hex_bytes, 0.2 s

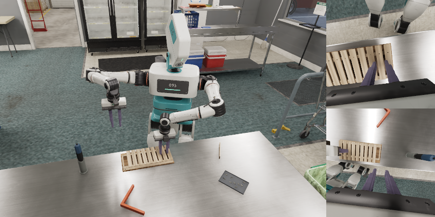R -250 773 995, 0 100 0, -98 0 -21, 32. L 32 998 1009, 0 100 0, 97 0 24, 32. Base. Camera 1035, 2 55 83, 100 -3 0

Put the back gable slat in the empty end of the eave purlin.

800800800800800800C088008007B3800800800C08800800800
